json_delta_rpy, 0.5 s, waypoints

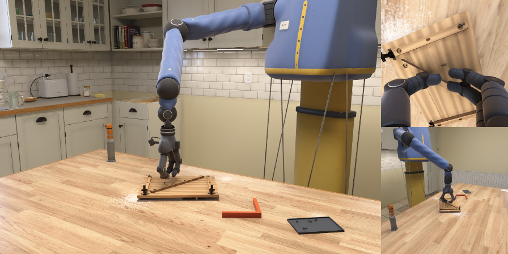R 835 -26 56, 0 1 -100, -83 -56 0, 12, tips 0 -18 158, 15 17 160, -15 16 160. Base. Camera 1505 1152 523, -54 -82 -19, -83 55 0

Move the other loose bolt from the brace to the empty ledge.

{"arm": {"position": {"x": 5.8, "y": -14.0, "z": -26.2}, "rotation": {"roll": -0.4, "pitch": -0.5, "yaw": 0.0}, "thumb": {"thumb_x": 0.0, "thumb_y": 0.1, "thumb_z": 0.0}, "index": {"index_x": 0.0, "index_y": 0.1, "index_z": -0.1}, "middle": {"middle_x": 0.0, "middle_y": 0.1, "middle_z": -0.1}}}
